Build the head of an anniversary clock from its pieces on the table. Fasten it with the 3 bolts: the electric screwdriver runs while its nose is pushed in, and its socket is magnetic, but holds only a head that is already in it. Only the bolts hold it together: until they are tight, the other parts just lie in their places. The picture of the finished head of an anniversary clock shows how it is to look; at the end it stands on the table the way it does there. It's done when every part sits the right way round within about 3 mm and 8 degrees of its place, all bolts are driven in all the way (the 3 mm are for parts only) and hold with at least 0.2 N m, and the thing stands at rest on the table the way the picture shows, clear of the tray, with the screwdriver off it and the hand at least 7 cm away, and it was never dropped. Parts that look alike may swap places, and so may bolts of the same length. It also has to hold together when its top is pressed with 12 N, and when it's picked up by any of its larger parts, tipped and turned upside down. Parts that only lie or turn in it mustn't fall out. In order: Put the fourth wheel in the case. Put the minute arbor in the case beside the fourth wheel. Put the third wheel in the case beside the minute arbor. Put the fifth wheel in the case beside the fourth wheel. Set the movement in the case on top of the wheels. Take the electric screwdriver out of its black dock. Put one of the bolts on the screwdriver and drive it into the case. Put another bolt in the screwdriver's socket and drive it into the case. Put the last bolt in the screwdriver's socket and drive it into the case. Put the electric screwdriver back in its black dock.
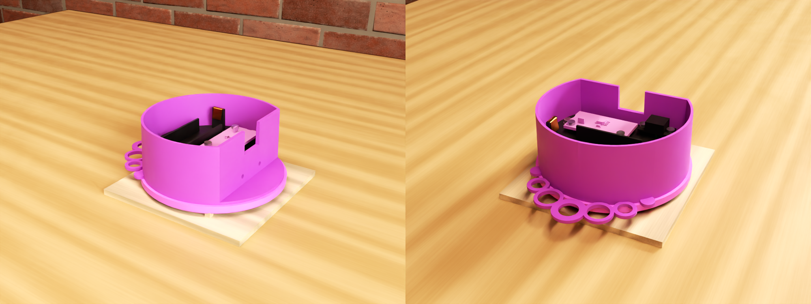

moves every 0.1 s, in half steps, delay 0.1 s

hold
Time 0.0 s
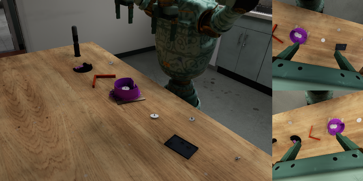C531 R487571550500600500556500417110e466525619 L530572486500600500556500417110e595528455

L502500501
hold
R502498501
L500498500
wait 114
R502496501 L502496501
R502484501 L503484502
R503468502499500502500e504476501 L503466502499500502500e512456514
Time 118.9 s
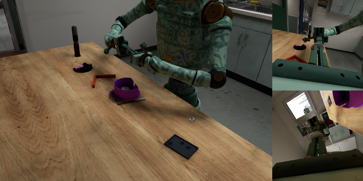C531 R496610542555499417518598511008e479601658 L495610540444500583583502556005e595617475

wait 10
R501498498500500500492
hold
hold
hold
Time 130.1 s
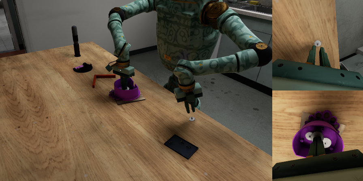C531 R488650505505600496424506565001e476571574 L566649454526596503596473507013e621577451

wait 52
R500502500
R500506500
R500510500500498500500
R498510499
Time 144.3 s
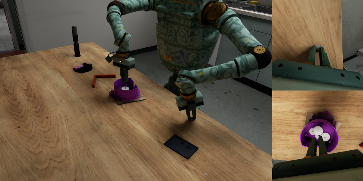C531 R488637505505600496424507564008e474561575 L569660454526596505596473507013e622581452

hold
hold
hold
hold
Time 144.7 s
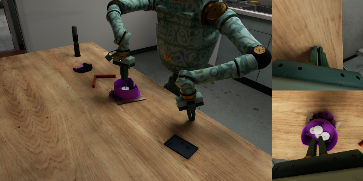C531 R488636504505600496424507564008e474561575 L569660454526596505596473507005e622581452

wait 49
L502498501
L502496501
L502490501
R502498501497496498500 L498480503502500501500
R505496504491494495500 L496468505503500502500
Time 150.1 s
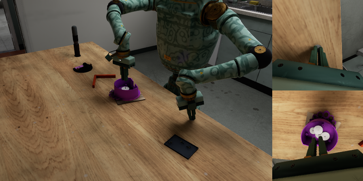C531 R489636504505600496423507564008e474561575 L569658454526596505596473507005e622580452

R511490506482490491500 L487458513509498507500
R515486510473484486500 L477452525518494512500
R520480513464478481500 L460450540531490519500
R523476516455474479500 L448452553540488527500
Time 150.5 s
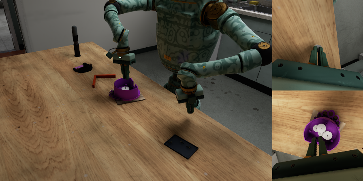C531 R491633506516596478418525551008e466563586 L564648459517597518598481508005e624576452

R528474517451474479500 L440452559546486532500
R528472517447474480500 L437450563549484534500
R528472517445474482500 L436450564551484536500
R528470517444476484500 L435450566551484536500
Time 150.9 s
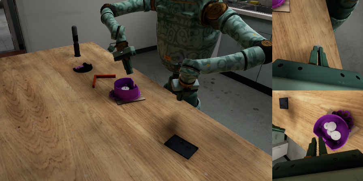C531 R496628509532582453416548525008e461571601 L553640470495588547599498514005e625575452

R526470518443478485500 L434450563551484536500
R525468520440480488500 L434446560551484536500
R525468520439484490500 L435444558551484536500
R527466521439486490500 L437444557551484536500
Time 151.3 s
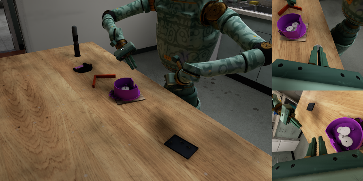C531 R502622512548554430419558489008e461583619 L539629483470562573595515527005e626577453

R525468520438488491500 L435442556552484534500
R523468519439492493500 L435442556552484534500e490566523
R523472513445494495500 L441446555546486532500e488584534
R525476504455496495500 L448454553540486527500e488590544
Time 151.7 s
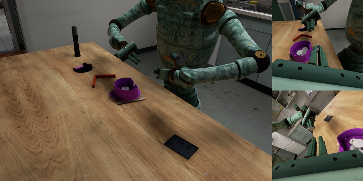C531 R506615516555519419424551460008e469600632 L526617495451523584587524544005e624586455

R523482493465498495500 L456466549529490521500e482582545
R522488485478500495500 L464480543520494513500e482566539
R518494484488500498500 L475490531511496506500
R514498486 L484496520e491526518
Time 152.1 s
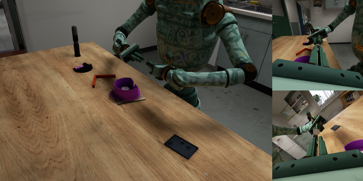C531 R511612514556499417425542449008e480613632 L517611505444500583580525554005e619604464

R509500492 L494498511
hold
hold
L500500500
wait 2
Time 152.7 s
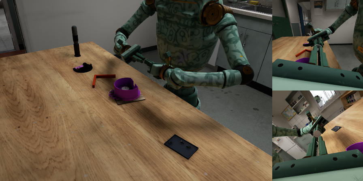C531 R512612513556499417425542449008e481614631 L516610507444500583580525554005e619606466

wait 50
R502498497
R505498491
R510498485
R515498478
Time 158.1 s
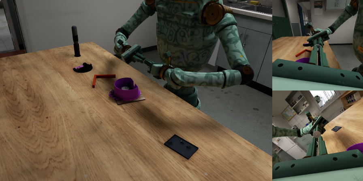C531 R513612512556499417425542449008e481614630 L516610507444500583580525554005e619606466

R516498480
R511498483
R507498491
R505500494
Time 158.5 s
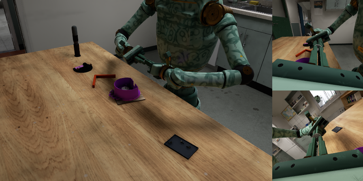C531 R515612508556499417425542448008e481614626 L516610507444500583580525554005e619606466

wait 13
R502500501
hold
R502502501
hold
R503500500
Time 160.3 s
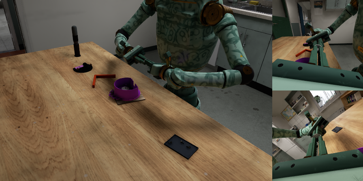C531 R516612507556499417425542449008e481614625 L516611506444500583580525554005e619606466

R503500500
hold
R503500500500500500492
hold
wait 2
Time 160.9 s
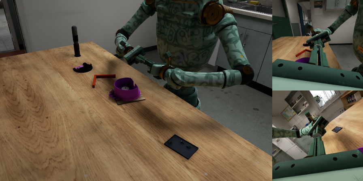C531 R516612507556499417425542449001e481615625 L516611506444500583580525554005e619606466

hold
hold
hold
hold
hold
hold
hold
Re507506498
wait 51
L500498503499500502514
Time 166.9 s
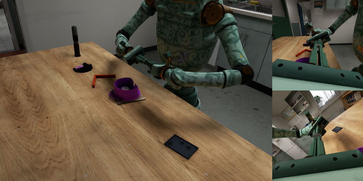C531 R516612507556499417425542449001e482615625 L516611506444500583580525554005e619606466

L500498503499500502511
hold
hold
hold
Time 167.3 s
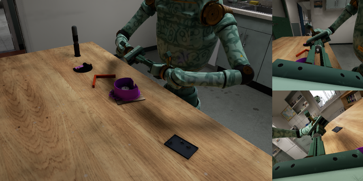C531 R516612507556499417425542449001e482615625 L516610506444500583580526554016e619606466

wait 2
R500498500 L500500500
R499498504 L502500497e502508507
R493498509503500500500 L511500486e508508509
R486500517507502498500 L520500472498500499500e517504508
R482504519516504492500 L532506457493502492500e523492500
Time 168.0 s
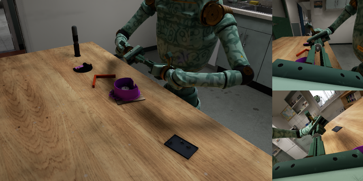C531 R514612509556501417425544450001e481614627 L518611503444501583580526554016e621607467

R482510513528506484500 L545512447486504486500
R483514505543510478500 L554518438476504478500
R487518494556514471500 L559524432467506471500
R486518492561518469500 L561528433462508467500
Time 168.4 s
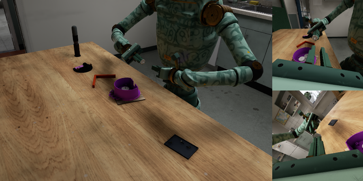C531 R511615511552514416430563466001e475607629 L527614492447518583584523549016e626600464

R489518491556520471500e449418467 L556526440464508469500
R491516493552522473500e478456473 L553524443464506469500
R492518491554526471500 L559526439461506466500
R487518487561534469500 L565528432456506462500
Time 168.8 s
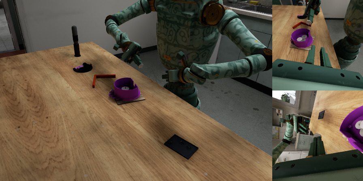C531 R509619509545536419444582505001e464592623 L539619479459550576591514540016e630585457

R488522486561540469500 L561526433459504465500
R487520487559544471500 L553520440464504469500
R486518489558550472500e500482446 L539516457472504478500
R487518490556554475500 L525510472481502485500
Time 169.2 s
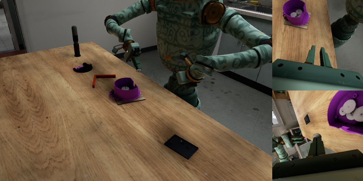C531 R507623506534561428472579554001e464590615 L551624466476577559594503535016e633574454

R487520490552556477500e503474438 L513504487491502493500
R487520490549558480500 L505500497
R486518492547562483500 L502500501498500499500
R488516493544564487500
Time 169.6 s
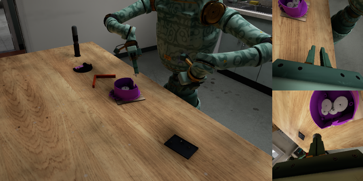C531 R504627504519581444512555583001e465585603 L553625463480582554594500534016e633573454

R486516492542566490500
R486516492541570494500 L500498500
R488514493537570499500
R488514493532572502500
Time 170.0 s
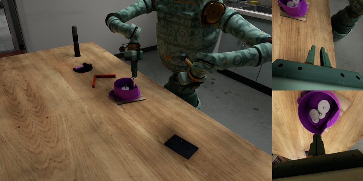C531 R501631502502594465556528578001e469581589 L553625463481582554594500534016e633573454

R488516493527570504500
R489520494525566507500
R492528497519552508500
R494538498512538507500
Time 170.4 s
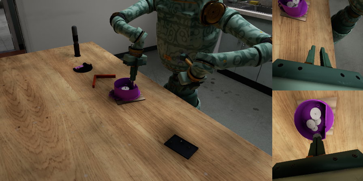C531 R499636500486598489589517543001e479578574 L553625463481582554594500534016e633573454

R496546499508522503500
R498550499503510502500
R500546500
R502538501
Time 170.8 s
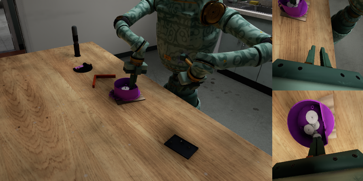C531 R498645500483598494593517534001e483581571 L553625463481582554594500534016e633573454

R500524503
R500514500
hold
hold
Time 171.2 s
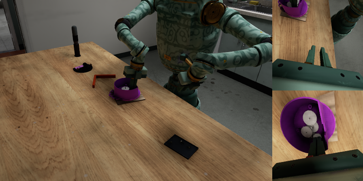C531 R498650500483598494592518534001e484585571 L553625463481582554594500534016e633573454

hold
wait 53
R502500501
R502506501
R502510501
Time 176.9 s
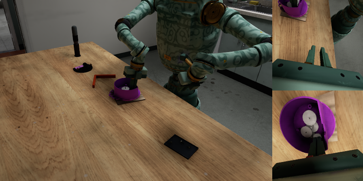C531 R498650500483598494592518534001e484585571 L553625463481582554594500534016e633573454

R500512500501502498500
R500510500
R500508500
R502504501
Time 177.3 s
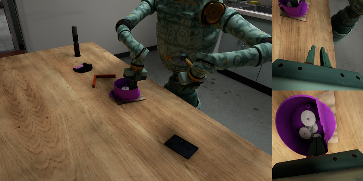C531 R498652500484599495593517533001e485586571 L553625463481582554594500534016e633573454

hold
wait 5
R502500501
R500500500
R498500499500500500500
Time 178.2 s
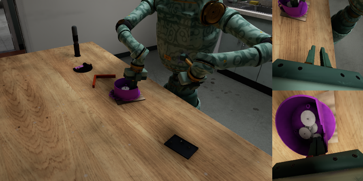C531 R498652500484599495593517533001e485586571 L553625463481582554594500534016e633573454

R498500496
hold
hold
R500500500
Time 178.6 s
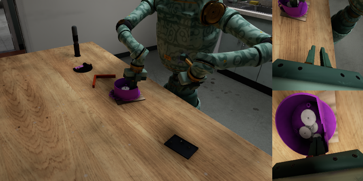C531 R498652499484599495593517533001e486586571 L553625463481582554594500534016e633573454

R502500501
hold
R500502503
R499502502
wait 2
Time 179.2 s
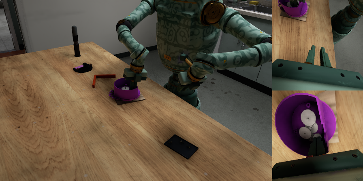C531 R498653500484598495593517533001e486587571 L553625463481582554594500534016e633573454

hold
R502500501
hold
hold
R500502500
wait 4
Re497494498
hold
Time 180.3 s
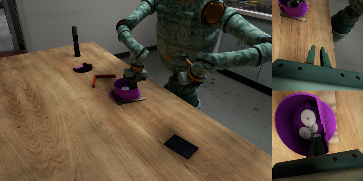C531 R498653500484599495593517533001e486587571 L553625463481582554594500534016e633573454

hold
hold
hold
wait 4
R500502500501500496500
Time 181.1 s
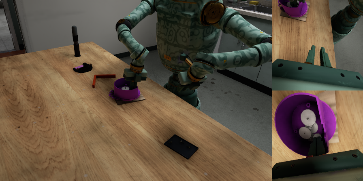C531 R498653499484599495593517533001e485586570 L553625463481582554594500534016e633573454

R500502500503500490500
R500502500507502485500
R500500500507502482500
R500500500507502482500
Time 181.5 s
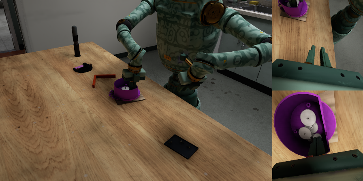C531 R498653499491600498594509533001e486586570 L553625463481582554594500534016e633573454

R499500502504502485500
R500500500502502491500
hold
R502500501
